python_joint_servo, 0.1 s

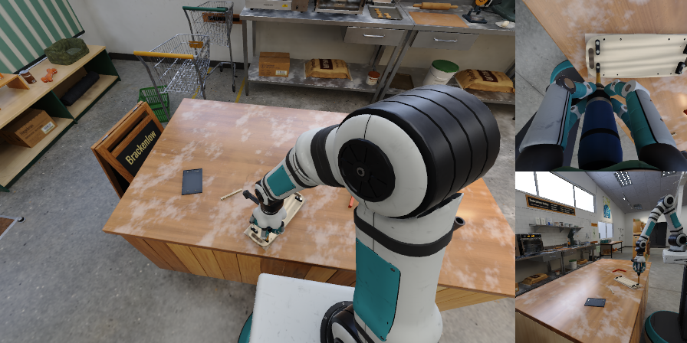R joints -36 18 136 -5 25 126, 364 209 153, 5 -1 -100, 8 -100 2, 27, tips 0 -26 146, 20 -7 146, 10 15 145, -13 16 146, -24 -8 146. Torso joints 720. Base. Camera 16 199 900, 62 9 -78, 15 -99 0
arm.servo_j([-0.626, 0.314, 2.369, -0.094, 0.430, 2.206])
arm.gripper.move(0.027)
arm.move_thumb(0.000, -0.026, 0.146)
arm.move_index(0.020, -0.007, 0.146)
arm.move_middle(0.010, 0.015, 0.145)
arm.move_ring(-0.013, 0.016, 0.146)
arm.move_little(-0.024, -0.008, 0.146)
torso.move(0.720)
base.move(0.000, 0.000, 0.000)

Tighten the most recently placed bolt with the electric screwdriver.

arm.servo_j([-0.623, 0.316, 2.374, -0.096, 0.417, 2.204])
arm.gripper.move(0.012)
arm.move_thumb(0.000, 0.004, 0.126)
arm.move_index(-0.019, 0.006, 0.113)
arm.move_middle(-0.012, -0.017, 0.112)
arm.move_ring(0.011, -0.019, 0.111)
arm.move_little(0.017, 0.004, 0.114)
